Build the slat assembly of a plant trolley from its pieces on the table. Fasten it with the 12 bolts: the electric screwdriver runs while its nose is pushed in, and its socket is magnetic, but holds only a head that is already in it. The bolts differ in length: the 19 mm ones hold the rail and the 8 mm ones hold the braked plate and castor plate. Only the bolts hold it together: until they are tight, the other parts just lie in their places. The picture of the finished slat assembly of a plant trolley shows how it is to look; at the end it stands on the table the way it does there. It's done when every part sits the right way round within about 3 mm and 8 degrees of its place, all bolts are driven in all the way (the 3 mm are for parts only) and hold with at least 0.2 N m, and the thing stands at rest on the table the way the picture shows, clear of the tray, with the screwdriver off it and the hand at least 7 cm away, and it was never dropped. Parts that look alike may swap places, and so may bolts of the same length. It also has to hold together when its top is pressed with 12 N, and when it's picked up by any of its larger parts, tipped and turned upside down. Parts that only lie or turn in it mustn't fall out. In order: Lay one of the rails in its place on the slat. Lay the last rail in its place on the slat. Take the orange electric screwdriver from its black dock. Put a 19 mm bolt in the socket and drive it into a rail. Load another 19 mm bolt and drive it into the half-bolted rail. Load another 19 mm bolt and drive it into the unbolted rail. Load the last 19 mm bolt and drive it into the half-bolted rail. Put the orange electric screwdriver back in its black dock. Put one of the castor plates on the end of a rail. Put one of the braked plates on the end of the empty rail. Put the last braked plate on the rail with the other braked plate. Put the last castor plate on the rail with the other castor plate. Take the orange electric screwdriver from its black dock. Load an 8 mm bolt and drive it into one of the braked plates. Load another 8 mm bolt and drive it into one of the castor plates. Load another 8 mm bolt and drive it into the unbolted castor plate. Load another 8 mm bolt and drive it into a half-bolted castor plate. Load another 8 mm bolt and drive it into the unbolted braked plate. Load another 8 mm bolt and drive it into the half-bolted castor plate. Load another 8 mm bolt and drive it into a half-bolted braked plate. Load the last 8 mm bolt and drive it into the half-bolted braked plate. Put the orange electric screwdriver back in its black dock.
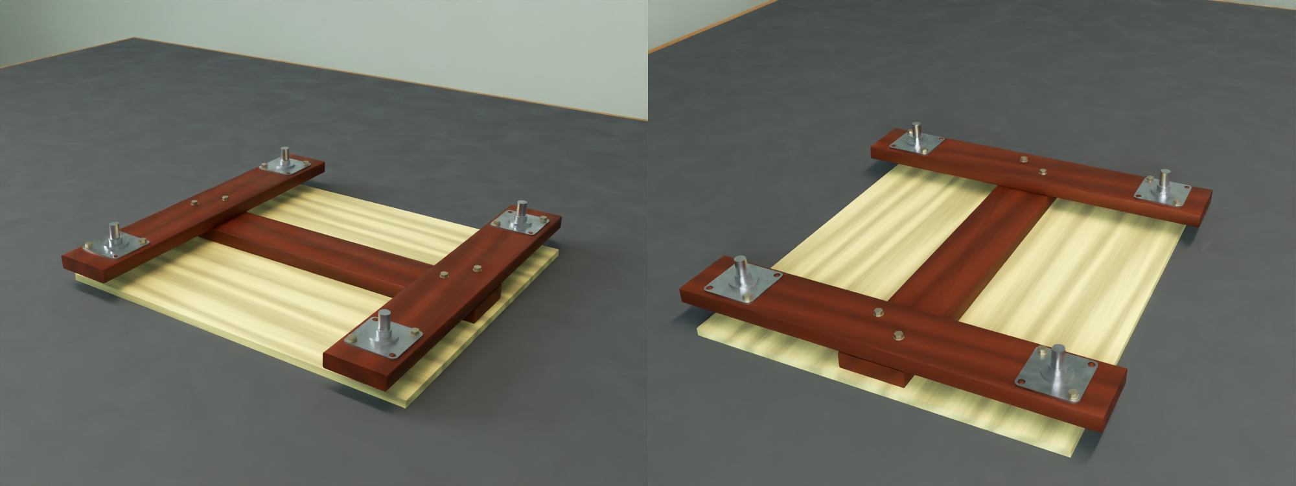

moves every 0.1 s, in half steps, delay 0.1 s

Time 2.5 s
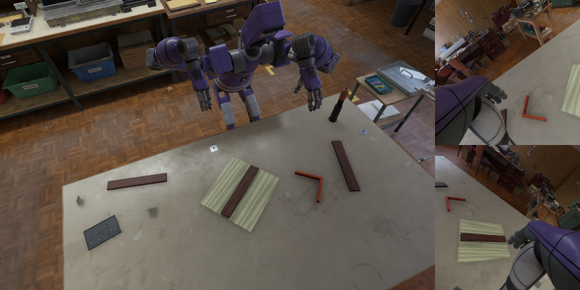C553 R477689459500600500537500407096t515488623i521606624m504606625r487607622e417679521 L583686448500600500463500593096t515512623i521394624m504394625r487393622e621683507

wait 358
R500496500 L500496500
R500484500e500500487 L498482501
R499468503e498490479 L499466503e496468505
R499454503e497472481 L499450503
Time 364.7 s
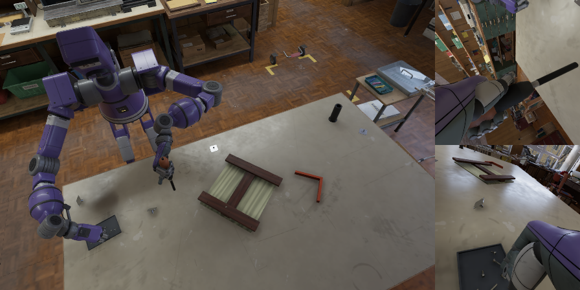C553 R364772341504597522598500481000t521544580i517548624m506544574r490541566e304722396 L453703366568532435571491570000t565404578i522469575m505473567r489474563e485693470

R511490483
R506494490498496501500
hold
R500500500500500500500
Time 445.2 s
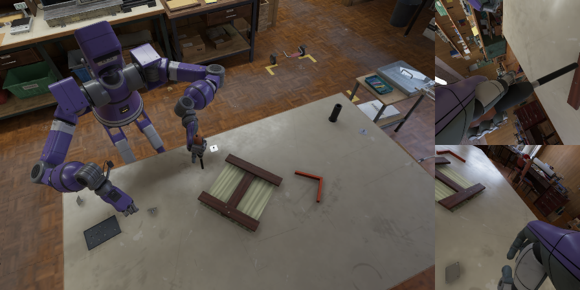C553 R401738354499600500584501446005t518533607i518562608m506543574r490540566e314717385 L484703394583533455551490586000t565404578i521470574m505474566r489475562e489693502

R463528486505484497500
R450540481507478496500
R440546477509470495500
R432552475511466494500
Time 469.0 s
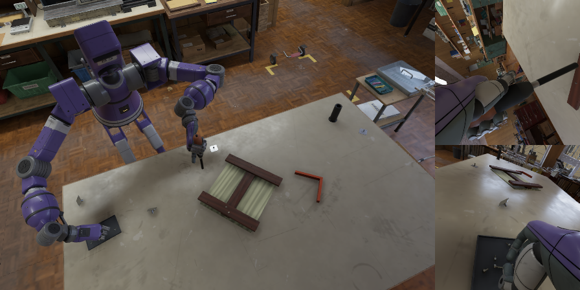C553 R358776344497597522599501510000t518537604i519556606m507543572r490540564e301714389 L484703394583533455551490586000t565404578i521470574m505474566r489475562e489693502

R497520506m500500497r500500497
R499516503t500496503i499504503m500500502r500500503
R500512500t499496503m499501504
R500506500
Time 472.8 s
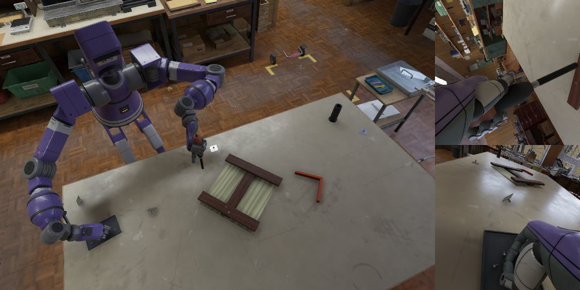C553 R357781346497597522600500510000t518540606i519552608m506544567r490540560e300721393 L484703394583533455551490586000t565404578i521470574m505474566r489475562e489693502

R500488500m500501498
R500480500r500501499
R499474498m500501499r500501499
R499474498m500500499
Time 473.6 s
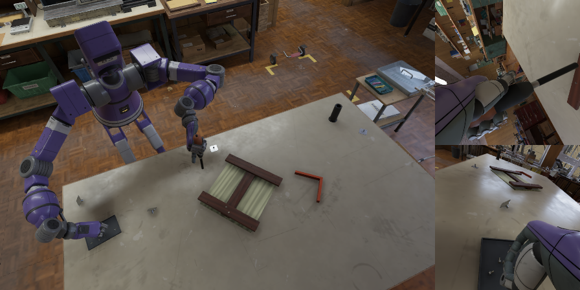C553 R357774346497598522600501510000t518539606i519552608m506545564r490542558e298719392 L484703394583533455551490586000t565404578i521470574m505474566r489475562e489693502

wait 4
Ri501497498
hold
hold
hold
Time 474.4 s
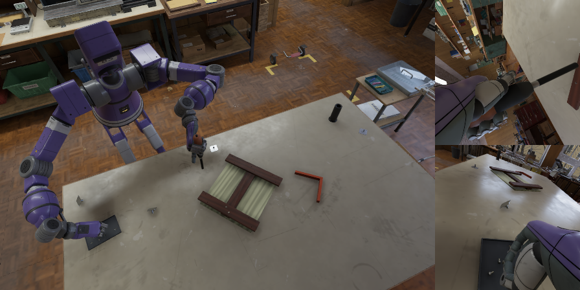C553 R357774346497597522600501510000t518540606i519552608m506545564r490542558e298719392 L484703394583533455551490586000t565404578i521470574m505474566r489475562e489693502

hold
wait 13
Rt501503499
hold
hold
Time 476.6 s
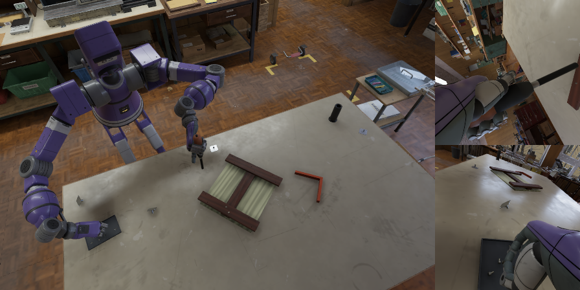C553 R357774346497597522600501510000t518540606i520552608m506545564r490542558e298718392 L484703394583534455551491586000t565404578i521470574m505474566r489475562e489693502

R523444510505506502500 L502500499499502507500
R547438520508512503500 L502500499497502508500
R570442531511518503500 L501498497495502512500
R580446537514522504500 L501500497494504514500
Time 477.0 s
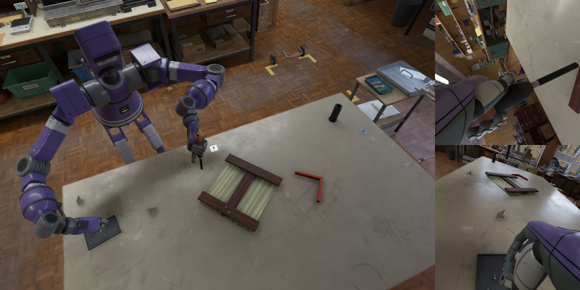C553 R363763349497597525600502505000t518540606i520552608m506545564r490542558e297716391 L485703394581536453552494585000t565404578i521470574m505474566r489475562e489694503

R586444538515524503500 L503500496494506514500
R588450538514524501500e528498485 L504500495493506517500
R591456540515524503500 L504500495492506520500
R592468542517526502500 L503500494492504520500
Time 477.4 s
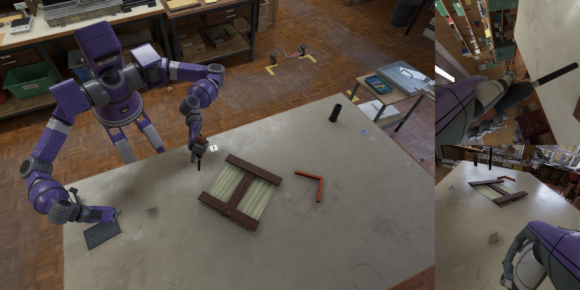C553 R378753356499594534599505490000t518540606i520552608m506545564r490542558e302715389 L485703393576541449555502584000t565404578i521470574m505474566r489475562e489695505

R597478546518528500500 L502500495492506520500
R594492545518528500500 L502500495492506520500
R596498545520528499500 L504500495492506520500
R592502542524526499500 L504502495491506518500
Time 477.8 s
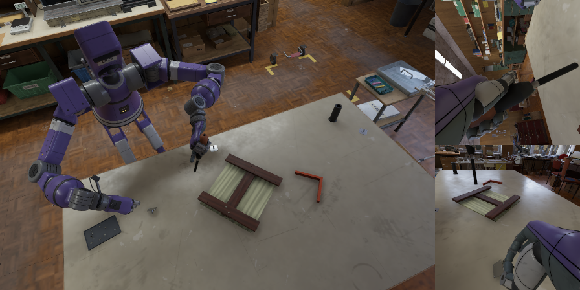C553 R399746365505589545596508472000t518540606i520552608m506545564r490542558e312719386 L485704391567548444557515581000t565404578i521470574m505474566r489475562e489696508

R588498538528526497500 L504502495491506518500
R575496531529524496500 L503502496491504518500
R568496530531522495500e540516504 L503500496493504517500
R557496527531520495500 L503502496495504516500
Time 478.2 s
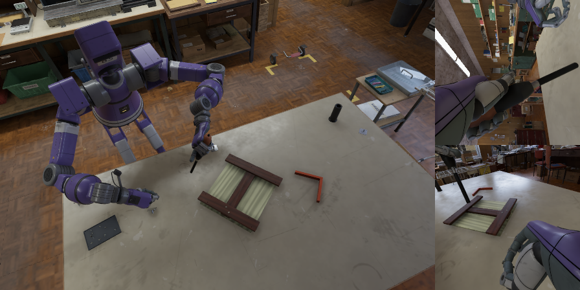C553 R419746374516579559589514456000t518540606i520552608m506545564r490542558e324724386 L486705390558553438557528577000t565404578i521470574m505474566r489475562e489697510

R554496526532520492500 L501502497494504514500
R551498520534520491500 L499506498495504512500
R550500521534520491500 L496508497497504511500
R546500519532518492500 L493510495497502508500
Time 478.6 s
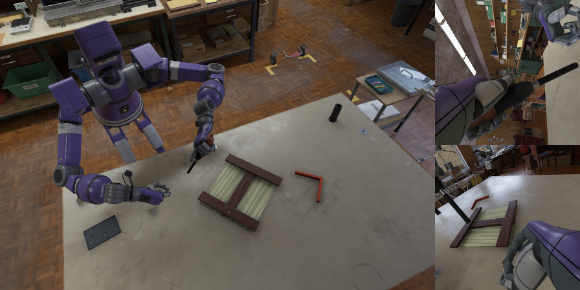C553 R433744381531560574581523447000t518540606i520552608m506545564r490542558e331728388 L486706389549556434555539574000t565404578i521470574m505474566r489475562e488698511

R544498520532518492500 L490514494497502508500
R542498519530516493500 L488516495
R539498518527514495500 L489516497499500503500
R530498514520512496500 L489514497499500503500
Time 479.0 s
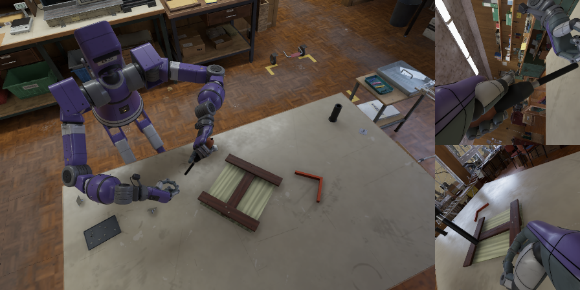C553 R444743386544539581576532443000t518540606i520552608m506545564r490542558e337733392 L484709388545557432554543572000t565404578i521470574m505474566r489475562e488700510

R520500512514508497500 L490510498
R515500510510506497500 L493508499
R511500508507504496500 L495506498
R506500503504504498500
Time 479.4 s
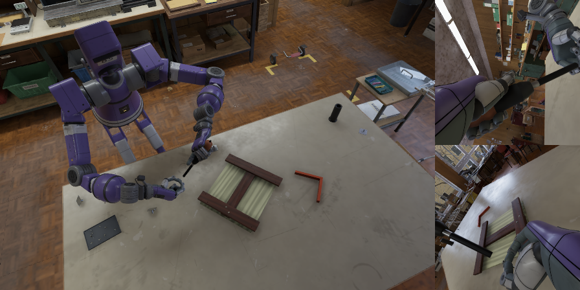C553 R449743388550528582573538443000t518540606i520552608m506545564r490542558e340735394 L482712387545557431554544572000t565404578i521470574m505474566r489475562e487703510

L498500501
hold
R500500500
hold
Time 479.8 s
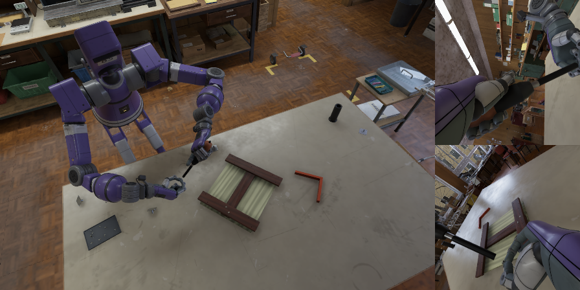C553 R450743389551527582572538442000t518540606i520552608m506545564r490542558e340736394 L482712387545557431554544572000t565404578i521470574m505474566r489475562e487703510

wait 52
R500498500
R504492500
R509488500
R509490500
R504492500
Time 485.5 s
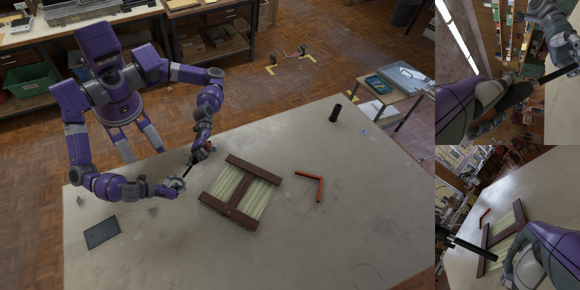C553 R451741388551527581572538442000t518540606i520552608m506545564r490542558e341735394 L482712387545557431554544572000t565404578i521470574m505474566r489475562e487703510

R503494501
R503494501t501503499
hold
R501496502
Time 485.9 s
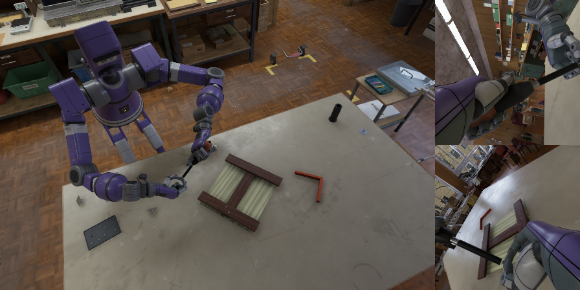C553 R452740388551527581572538442000t518540606i520552608m506545564r490542558e342735394 L482712387545557431554544572000t565404578i521470574m505474566r489475562e487703510

R501498502
hold
hold
hold
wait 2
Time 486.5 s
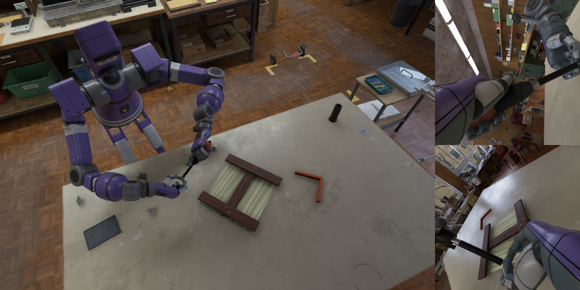C553 R452739389551527581572538442000t518540606i520552608m506545564r490542558e342735394 L482712387545557431554544572000t565404578i521470574m505474566r489475562e487703510

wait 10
R500500500
R498504501
hold
hold
R500498500
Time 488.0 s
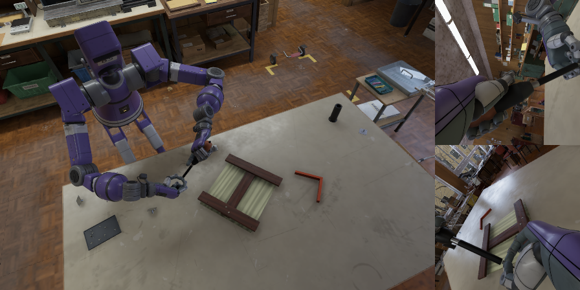C553 R452740389551527581572538442000t518540606i520552608m506545564r490542558e342735394 L482712387545557431554544572000t565404578i521470574m505474566r489475562e487703510

hold
R503498501
R503498501
hold
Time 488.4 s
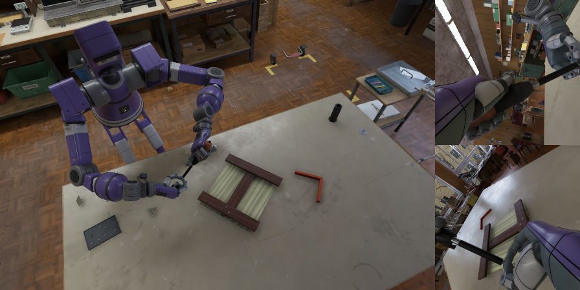C553 R452740389551527581572538442000t518540606i520552608m506545564r490542558e342735394 L482712387545557431554544572000t565404578i521470574m505474566r489475562e487703510

hold
hold
hold
hold
hold
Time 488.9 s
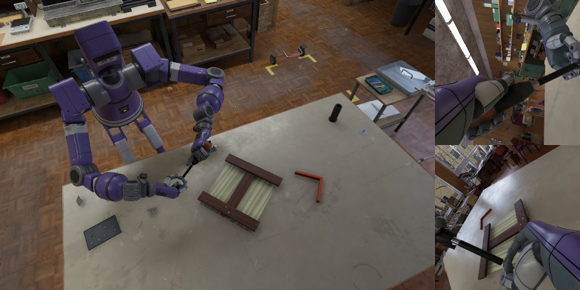C553 R452740389551527581572538442000t518540606i520552608m506545564r490542558e342735394 L482712387545557431554544572000t565404578i521470574m505474566r489475562e487703510

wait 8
L498500501503498501500
R498498501495506498500 L499500503505492502500
R499496503491514496500 L502502504509486504500
R497496504488516495500 L503502505512484505500
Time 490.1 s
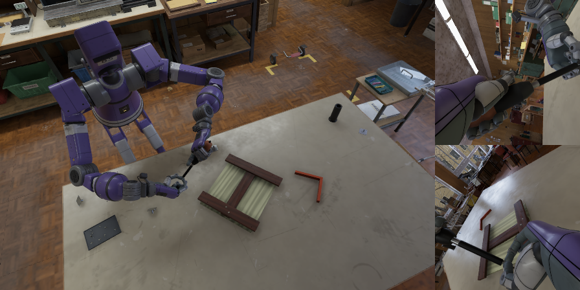C553 R452740389552527581572538442000t518540606i520552608m506545564r490542558e341735394 L482712387545558433553543573000t565404578i521470574m505474566r489475562e487704509

R499496503488516495500 L500502504514484504500
R501500502489516497500t501503498 L500500504513484502500
R501500502489516497500e481506503 L501500506513482502500
R501500502489516497500 L501500506512482505500e501492481
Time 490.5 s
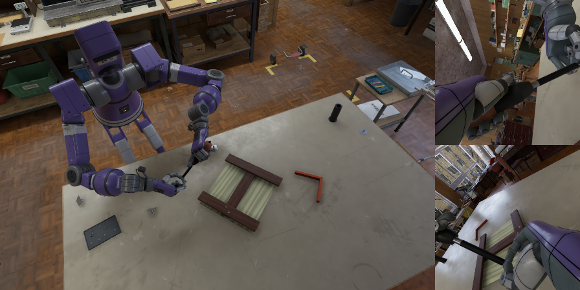C553 R453739389563532571564529429000t518540606i520552608m506545564r490542558e337737395 L483713389551566445542537583000t565404578i521470574m505474566r489475562e487704506

R500498500486518496500 L500500504512482505500
R500498500486518496500 L500500504512484505500
R498498501488516495500 L500500504512484505500
R497498504489516497500 L501502506514484504500
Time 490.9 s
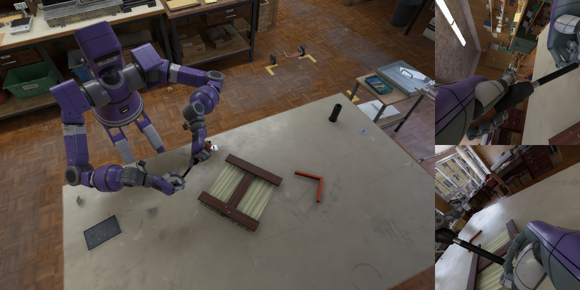C553 R453739388572536559555520419000t518540606i520552608m506545564r490542558e334739397 L483714390555571457530531590000t565404578i521470574m505474566r489475562e487703502

R497498504489516497500 L501500506514482504500
R498498505488516495500 L499500507514482504500
R500500504491514496500 L500500504511486503500
R502500504499502498500 L500498500500498500500
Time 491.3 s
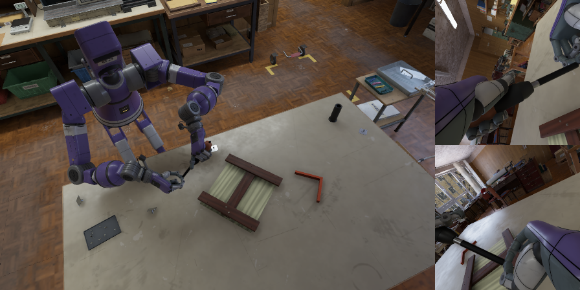C553 R453739388579538548547513413000t518540606i520552608m506545564r490542558e333744402 L484715392557576469519524595000t566404578i521470574m505474566r489475562e487701497

R503500501508490503500 L498498496492510497500
R504500498512484505500 L497498495489514497500
R503500496512482505500 L497498495486516496500
R503500496511482503500 L497498495486516496500
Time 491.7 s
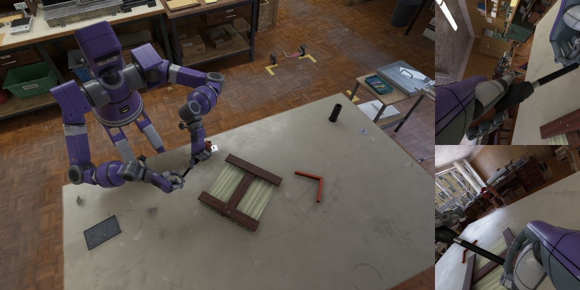C553 R453739389578538551549515414000t518540606i520552607m506545564r490542558e333743400 L484714392557575467522525594000t566404578i521470574m505474566r489475561e487702498

R503500496511484503500 L497498495487516498500
R503500496512484505500 L499498494487516498500
R501500497512484505500 L499498494487516498500
R497498499512484505500 L497496495489516497500
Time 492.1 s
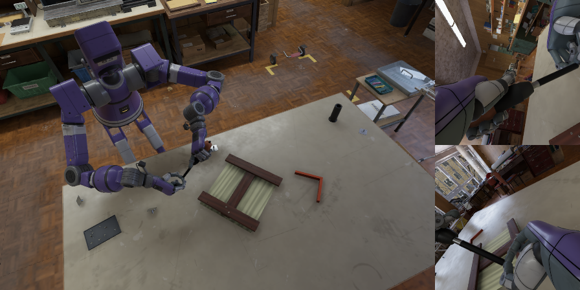C553 R453739388571535562558522421000t518539606i520552607m506545564r490542558e334738395 L483714390555570455532532589000t566404578i521470574m505474566r489475561e487703503

R496498500511484503500 L497496495489516497500
R498500501511482503500 L497496495487516498500
R501500502512482505500 L500496496486516496500
R502500504512484505500 L500496496488516495500
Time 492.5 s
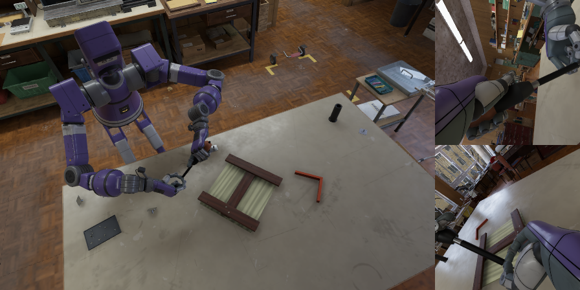C553 R452739389560531574567531433000t518539606i520552607m506545564r490542558e337735393 L482713388549564441545539580000t566404578i521470574m505474566r489475561e487704507

R504500503511486503500 L498498496489516497500
R503500501507490501500
R504500498 L499498498497502499500
R501500497
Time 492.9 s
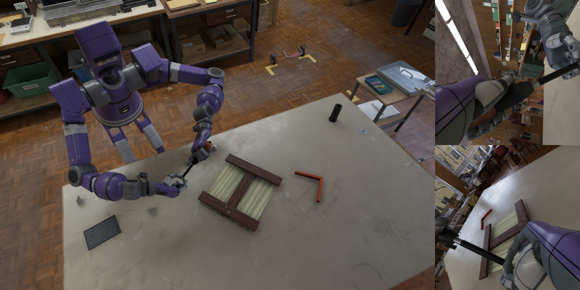C553 R452739389551526582573538443000t518539606i520552607m506545564r490542558e341734393 L482712387544558432554544572000t566404578i521470574m505474566r489475561e487703509

hold
hold
R498500501
hold
hold
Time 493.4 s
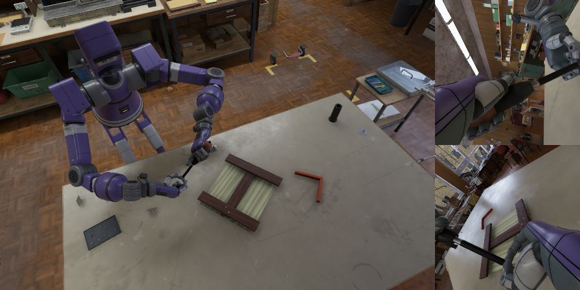C553 R452739389551526582573538443000t518539606i520552607m506545564r490542558e341734392 L482712387544558431554544572000t566404578i521470574m505474566r489475561e487703509

R500502500
hold
R500500500
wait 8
Ri500498499
R500502500
R499504498m500500501
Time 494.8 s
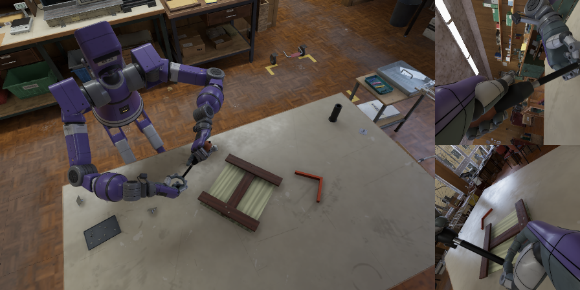C553 R452739389551526582573538443000t518539606i520552607m506545564r490542558e341734392 L482712387545558431554544572000t566404578i521470574m505474566r489475561e487704509

R496506497
R495506498t500502498r500500501
R495508498m500500501
R495506498
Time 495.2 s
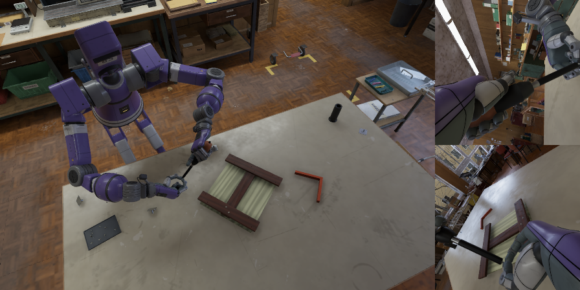C553 R452740389551526582573538443000t519539606i519552608m506545565r490542558e341734393 L482712387545557431554544572000t566404578i521470574m505474566r489475561e487704509

R495506498t500503499i500499499
R495506498m500500501r500499501
hold
Rt500502499
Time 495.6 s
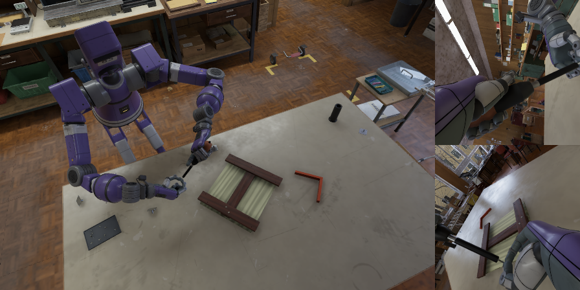C553 R451741388551526582573538443000t519539606i519553608m506544566r490542559e340735393 L482712387545557431554544572000t566404578i521470574m505474566r489475561e487704509

R500502500
hold
Ri500498499
hold
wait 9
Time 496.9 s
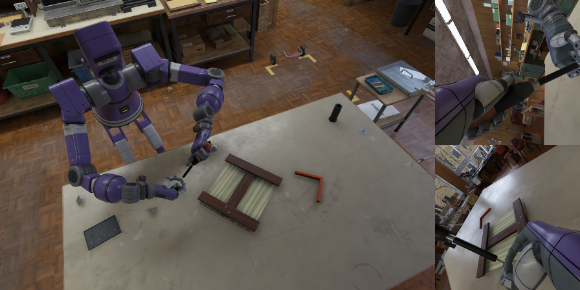C553 R451742388551526582573538443000t518540606i519553607m506544566r490541559e340735393 L482712387545557431554544572000t566404578i521470574m505474566r489475561e487704509

hold
Rt499502499
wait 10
Rt500501500i500499500
Rt501500500i500499500
Rt500499500i500501500
Rt500498500i500502500
Rt500497500i500503500
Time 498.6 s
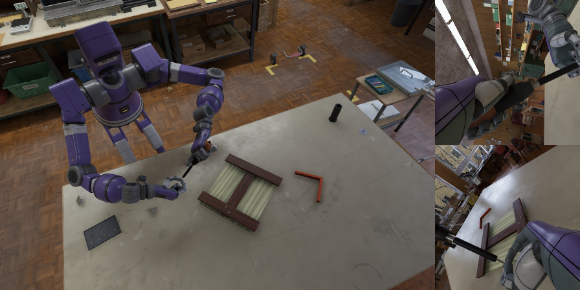C553 R451742388551526582573538443000t518539606i519553608m506544566r490541559e340735393 L482712387545557431554544572000t566404578i521470574m505474566r489475561e487704509

Rt500496500i500504500
Rt500495500i499507500m500500502r500499503
Rm500499505r500499505
Rm500500506r500499505
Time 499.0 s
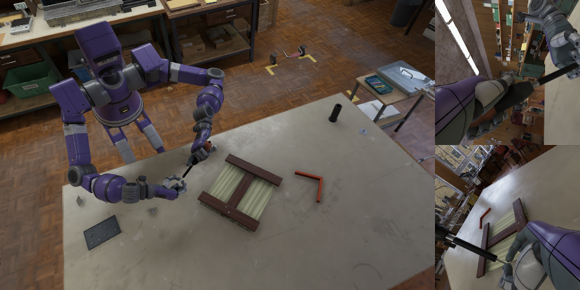C553 R451742388551526582573538443000t518536606i519556608m506544567r490541559e340735393 L482712387545557431554544572000t566404578i521470574m505474566r489475561e487704509

Rm500500502
R496498497m500500502r500500502 L503496501
R492496489m500500502 L506490503
R485492476 L510480506502500499500
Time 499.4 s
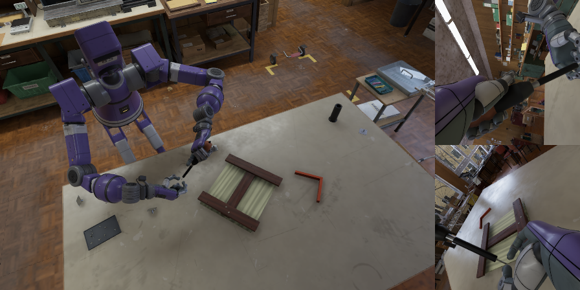C553 R450742388551526582573538443005t518533606i518561608m506544571r490540565e340735393 L482712387545557431554544572000t566404578i521470574m505474566r489475561e487704509

R477490465m500500502 L514472509503500496500e505470506
R470488459495500503500 L513472507504498491500
R463490463488498507500 L505478506506496486500
R462492470481494510500 L497486504509496479500
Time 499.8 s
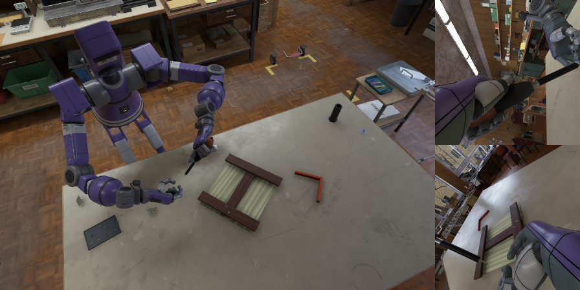C553 R446740381551528582572537442005t518533606i518561608m506544574r490540566e338732391 L485707388547557433555541573000t566404578i521470574m505474566r489475561e488699510

R464492474473492512500 L492490502513494473500
R466494477466490513500e478464475 L489494501515492469500
R464492478465490514500 L487494500515492469500
R465492480467490515500 L488494502514492470500
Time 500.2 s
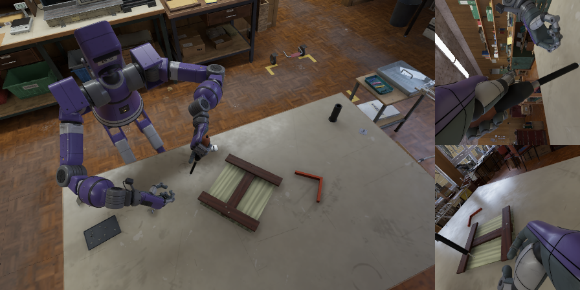C553 R438739375543547577573532439005t518533606i518561608m506544574r490540566e333726387 L484705389561551439558523578000t566404578i521470574m505474566r489475561e488697507

R466492482467490515500 L488496502514494470500
R464494483466490513500 L489496501513494473500
R465494480468490512500 L491496500510494477500
R463494477466490513500 L491496500508496480500e499488480
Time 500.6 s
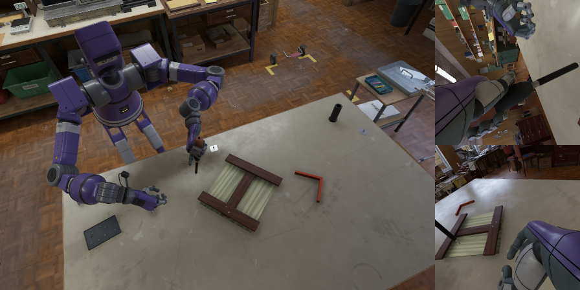C553 R431739371534566567574526437005t518533606i518561608m506544574r490540566e329720383 L483704389573543446558505582000t566404578i521470574m505474566r489475561e488696502

R464494478466492513500 L493498499507498487500
R463494481466490513500 L496498500506498490500
R463494481466490513500 L496498502505498493500
R461498482466490513500 L498498501503498496500
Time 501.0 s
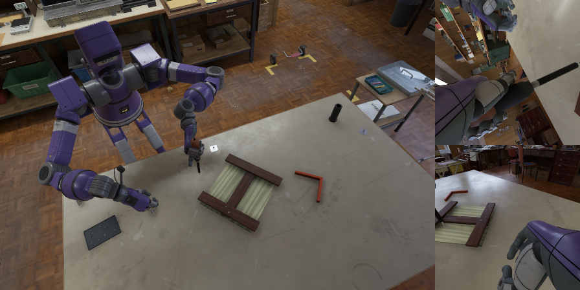C553 R421738365521585548576516437005t518533606i518561608m506544574r490540566e324715382 L482703389580535451555492583000t566404578i521470574m505474566r489475561e488694499

R460498480466490513500
R461498482468492512500
R464498483468492512500
R467498484470492511500
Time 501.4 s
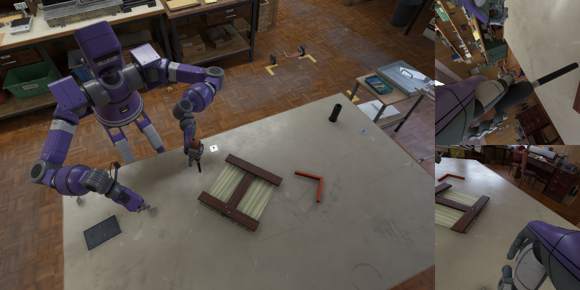C553 R412738360510596526579508440005t518533606i518561608m506544574r490540566e318711381 L481703390581534452554490584000t566404578i521470574m505474566r489475561e488694498

R469498485473492509500
R473498487480494508500
R476500488483494507500
R480500488488496504500
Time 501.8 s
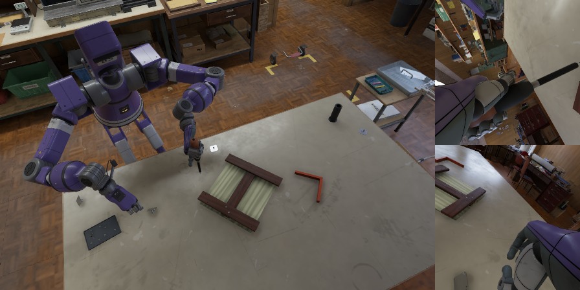C553 R406738356502600508582503443005t518533606i518561608m506544574r490540566e313709382 L481703390581534452554490584000t566404578i521470574m505474566r489475561e488694498

R485500492492498502500
R488500495
hold
hold
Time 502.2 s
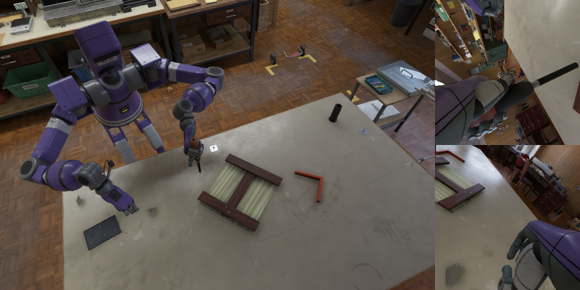C553 R402738354500600500583500445005t518533606i518561608m506544574r490540566e310708382 L481703390581534452554490584000t566404578i521470574m505474566r489475561e488694498

hold
hold
hold
hold
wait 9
